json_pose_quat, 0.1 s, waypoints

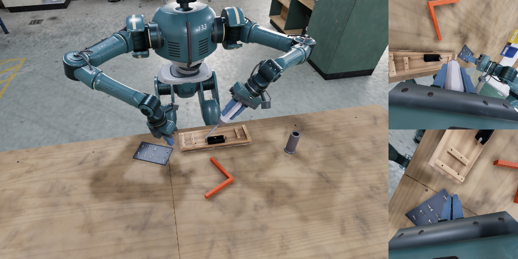R 443 -130 72, 0 26 -97, 69 70 18, 2. L 479 93 218, -1 -60 -80, 0 -80 60, 29. Base. Camera 1138 -128 819, -70 10 -70, 16 99 -2
{"right": {"position": [0.443, -0.130, 0.072], "rotation": [0.051, -0.367, -0.921, -0.121], "gripper": 0.002}, "left": {"position": [0.479, 0.093, 0.218], "rotation": [0.316, 0.949, -0.001, -0.003], "gripper": 0.029}, "base": [0.000, 0.000, 0.000]}

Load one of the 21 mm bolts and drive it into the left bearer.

{"right": {"position": [0.459, -0.084, 0.084], "rotation": [0.132, -0.505, -0.827, -0.210], "gripper": 0.000}, "left": {"position": [0.479, 0.093, 0.220], "rotation": [0.312, 0.950, -0.005, 0.000], "gripper": 0.000}}
